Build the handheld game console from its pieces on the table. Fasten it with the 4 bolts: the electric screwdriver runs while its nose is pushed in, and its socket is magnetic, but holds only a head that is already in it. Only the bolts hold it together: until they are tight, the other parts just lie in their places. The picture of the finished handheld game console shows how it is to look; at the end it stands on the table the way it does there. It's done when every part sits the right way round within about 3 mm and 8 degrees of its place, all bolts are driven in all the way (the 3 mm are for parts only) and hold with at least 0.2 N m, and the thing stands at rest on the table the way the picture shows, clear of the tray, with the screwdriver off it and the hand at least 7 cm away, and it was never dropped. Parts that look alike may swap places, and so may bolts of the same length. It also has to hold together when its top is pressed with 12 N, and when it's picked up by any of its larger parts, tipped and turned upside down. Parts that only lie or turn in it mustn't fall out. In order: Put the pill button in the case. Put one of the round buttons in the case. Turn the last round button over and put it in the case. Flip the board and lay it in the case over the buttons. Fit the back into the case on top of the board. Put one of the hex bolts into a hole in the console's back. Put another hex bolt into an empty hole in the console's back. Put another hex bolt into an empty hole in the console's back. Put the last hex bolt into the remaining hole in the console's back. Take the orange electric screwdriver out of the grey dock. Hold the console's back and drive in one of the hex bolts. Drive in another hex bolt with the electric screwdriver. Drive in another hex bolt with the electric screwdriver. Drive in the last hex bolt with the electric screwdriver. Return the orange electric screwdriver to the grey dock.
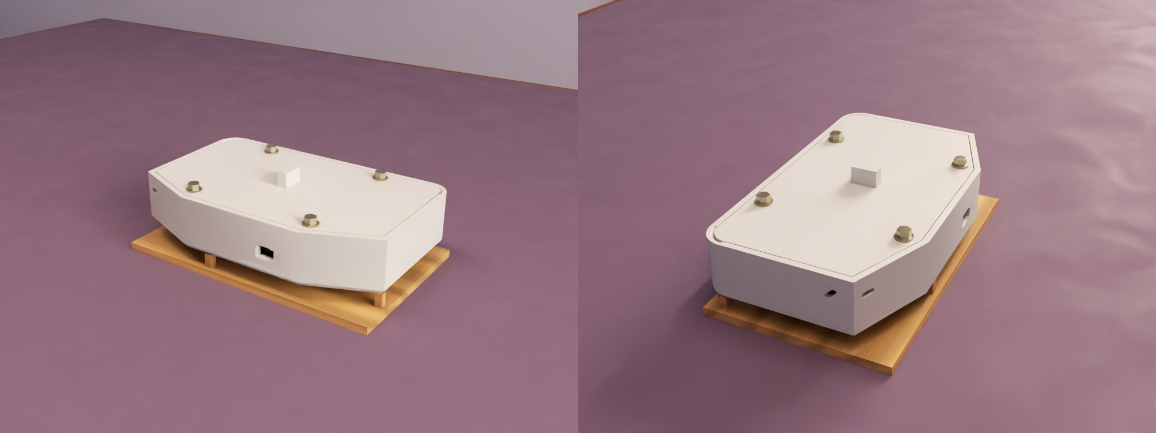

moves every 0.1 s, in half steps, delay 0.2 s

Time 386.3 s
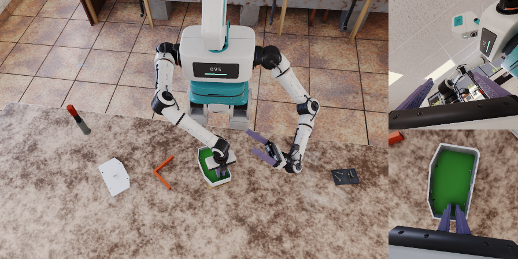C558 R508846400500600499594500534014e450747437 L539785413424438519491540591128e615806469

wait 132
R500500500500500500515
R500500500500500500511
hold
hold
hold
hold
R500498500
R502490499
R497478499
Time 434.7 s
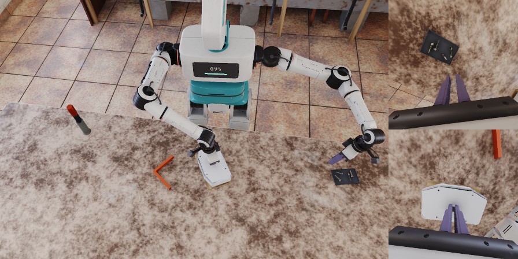C558 R499840414510599508467496594008e432741440 L641840413470595507426482435017e640766480

R501504497497500493500
R501504497497500493500
R501504497497502493500
R502504499
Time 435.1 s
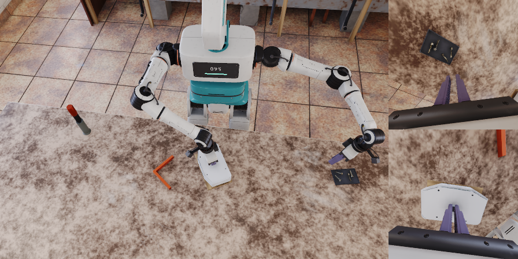C558 R499842414514599506466499594008e429742440 L641840413470595507426482435017e640766480

R500502500498500496500
hold
R500500500
hold
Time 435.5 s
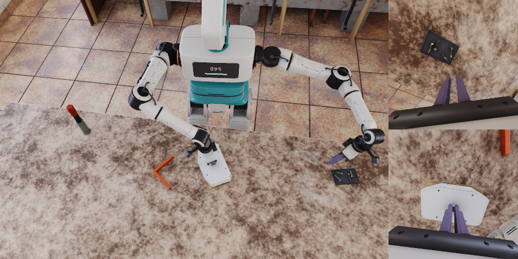C558 R499842414517598505466501594008e427743440 L641840413470595507426482435017e640766480

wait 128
R500502500500500500514
hold
hold
hold
hold
R500500500
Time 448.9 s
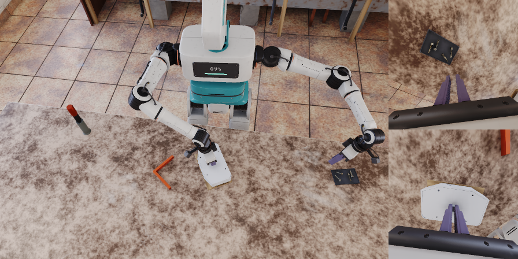C558 R499842414517598505466501594021e427743440 L641840413470595507426482435017e640766480

R500496500 L504498498501498497500
R500488500 L506494495500494496500
R492472502 L513494490501488493500
R480456505 L524496485503482488500
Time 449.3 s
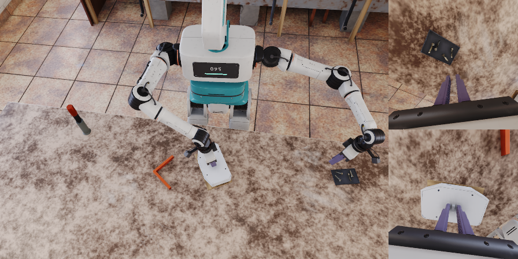C558 R499841414517598505466501594022e426742441 L642839413472596507427483434017e640766480

R465446510 L530504479503476483500
R443444520 L535512475501474482500
R426448526 L537520474500472480500
R417454530e426468550 L535528475500472480500
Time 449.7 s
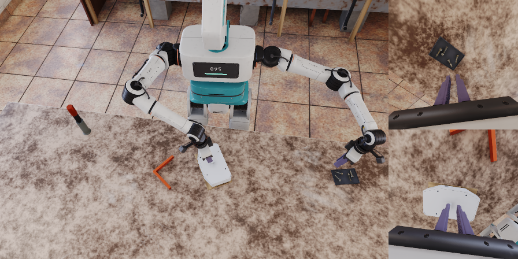C558 R491830416517598505466501594022e417735445 L648840408482598504438492422017e639767477

R413462532503500501500 L530532479498472481500
R412466534 L526534484496474482500
R411470537 L517528490498480486500
R409474538 L510518493498486490500
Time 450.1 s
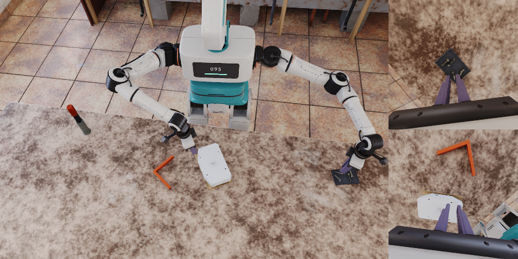C558 R472821423517598505467501594022e400730458 L655847404495600501455499410017e638770474

R410476535 L505512496499492494500
R414480533
R429486527
R451494518
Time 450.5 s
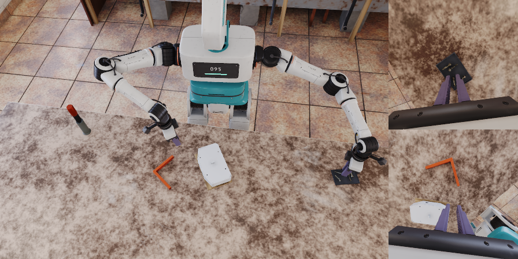C558 R453815431518598505467501594022e384732475 L656850403500600500462500408017e637771474

R472498511
hold
hold
hold
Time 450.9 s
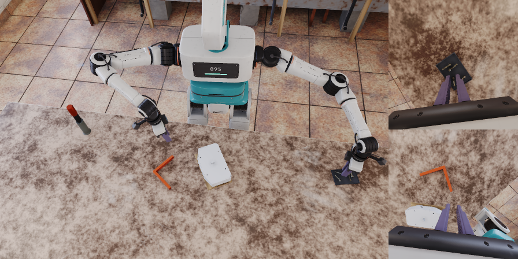C558 R446814434517598505466501594022e380734481 L656850403500600500462500408017e637771474

hold
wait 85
L500504500
L500510500
L502516499
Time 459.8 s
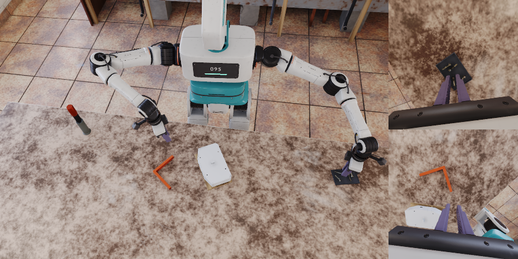C558 R446814434517598506466500594022e380734481 L656850403500600500462500408017e637771474

L502520499
L500520500
L500514500499500498500
L500508500
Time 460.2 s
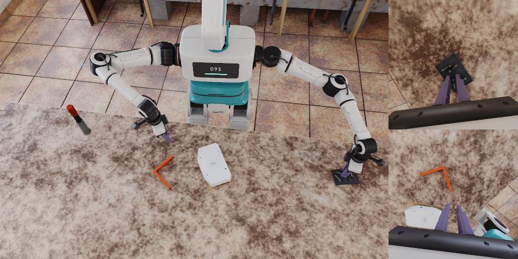C558 R446814434517598506466500594022e380734481 L656854403500600500462500408017e637772473

L501504502
hold
L500502500
hold
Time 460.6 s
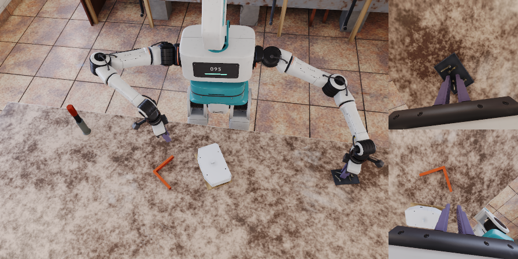C558 R446814434517598506466500594022e380734481 L656855403501600500462500408017e637773473

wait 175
L500500500500500500483
hold
hold
hold
hold
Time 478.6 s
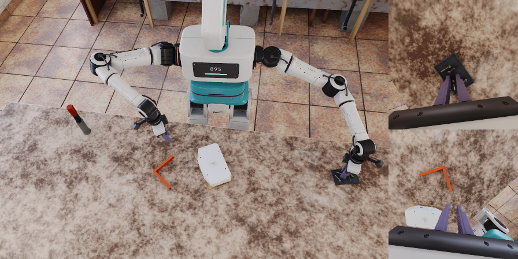C558 R446814434517598506466500594022e380734481 L656856403501600500462500408014e637773473

hold
R500496500498500501500 L500498500
R500484500495500503500e500486509 L500490500
R501466502489502505500 L498480501499504503500
R505438506482504508500 L494466501500510504500
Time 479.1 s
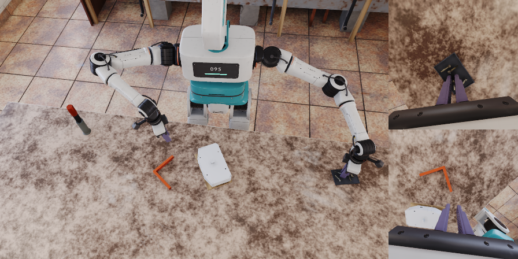C558 R446814434516599505466501594022e380732482 L656855403501600500462500408011e637772474

R507416510475504512500 L485456500500516509500
R509406514472504515500 L474452501500522513500
R513406518472504515500e512452530 L463454502497528517500
R515412522474504514500 L452458500495532518500e506482508
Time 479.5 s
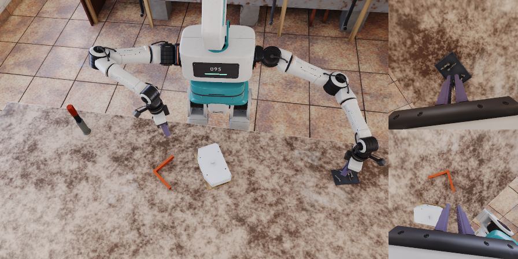C558 R447798435509599488468514594022e380726488 L654847403495600500453497412011e638769475

R515424522477504513500 L445464501495532518500
R509448515484502508500 L442468503495532518500
R507472510491500504500 L439474502495532518500
R503488505496500502500 L438474500493532519500
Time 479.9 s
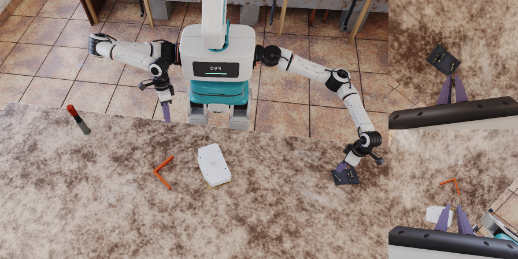C558 R450780440498595468469529590022e383715493 L643838403483598499434487426011e639766477

L438478500491532519500
L436480501491530518500
L436482501489530518500
L437482503489530518500
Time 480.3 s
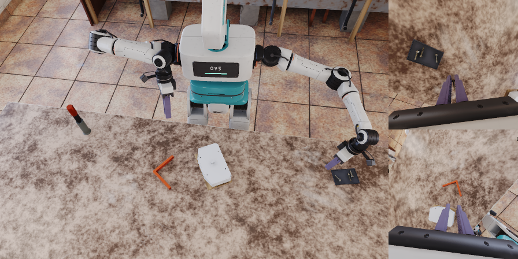C558 R450777441497594466469532590022e383715494 L629833403469595499421474445011e640766478

L437484503489530518500
L436484501486528518500
L436486501484528518500
L437486503484528518500
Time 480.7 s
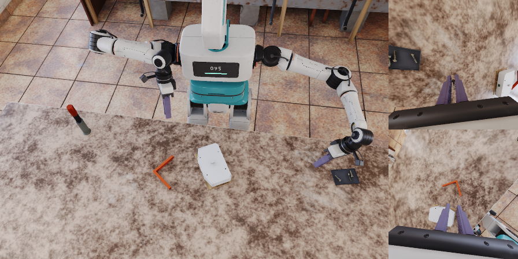C558 R450778441497594466469531590022e383715494 L615829404456590499415459468011e640766479

L435488502482528519500
L435488502482528517500
L435488502482526517500
L435488502480526518500
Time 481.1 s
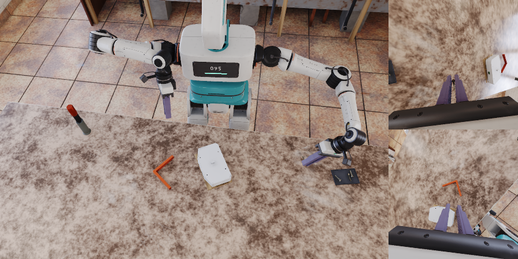C558 R450778441497594466469531590022e383715494 L601826404444583498417444493011e640767480

L436490501480524518500
L436490501479524516500
L435490502477524517500e501504497
L435490502477522517500
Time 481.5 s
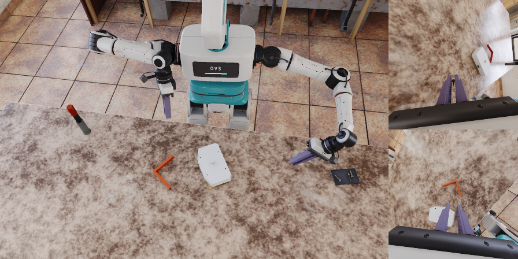C558 R450778441497594466469531590022e383715494 L586824404434575498426435517011e640769480

L439490502477522517500
L437492503475522518500
L436494501474520519500
L435494502475518518500
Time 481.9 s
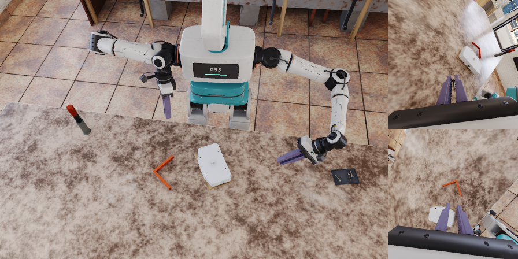C558 R450777441497594466469532590022e383716494 L572822405424565498440432542011e639771479

L436496501474518516500
L436496501473518517500
L437496503471516518500
L435496504471516518500
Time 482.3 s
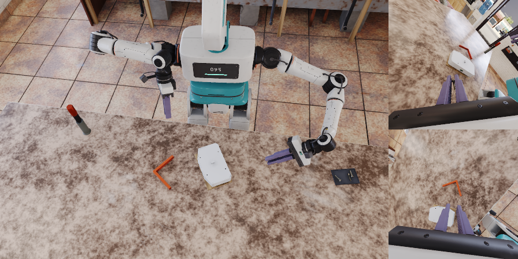C558 R450778441497594466469532590022e383716494 L557821405416554498457436563011e637776477

L435498502471514518500
L436500501470514516500
L436502501470512516500
L438502500470512516500
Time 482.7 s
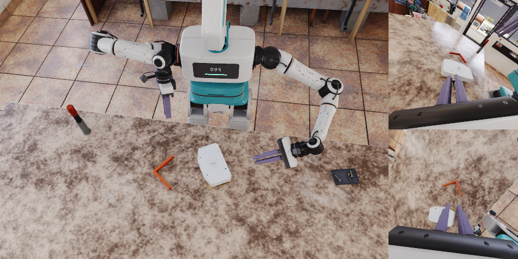C558 R450778441497594466469531590022e383716494 L543820405409542498474447581011e634784475

L439504502470510516500
L439506502470508516500
L440510504468508517500
L444514502468508517500
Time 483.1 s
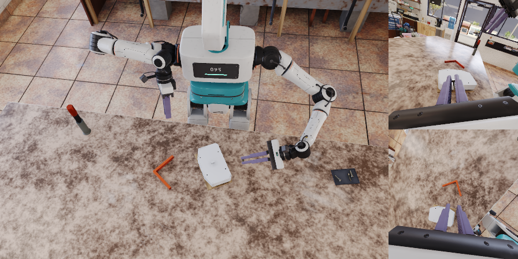C558 R450778441497594466469531590022e383716494 L529821406404529498487466593011e628794473

L448522502468506517500
L456530501472504515500
L467532500475504514500
L480530500484502508500
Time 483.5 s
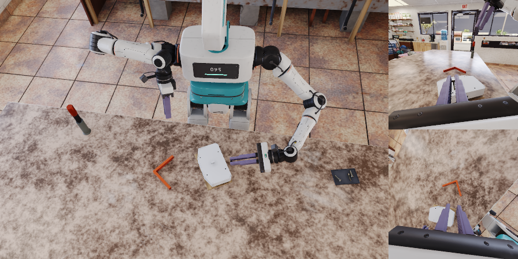C558 R450778441497594466469531590022e383716494 L517825406401516497496488599011e618805473

L491526500493500503500
L497516499496500500500
hold
L500502500
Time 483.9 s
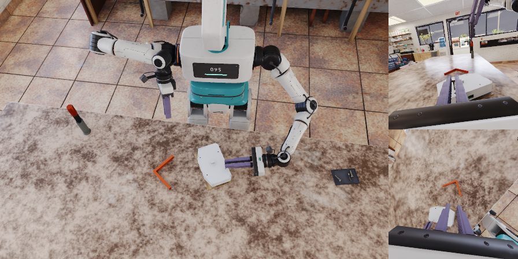C558 R450778441497594466469532590022e383716494 L513831406401510497497498600011e614810474

hold
L500500500
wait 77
L500500500501500502500
L500502500503500501500
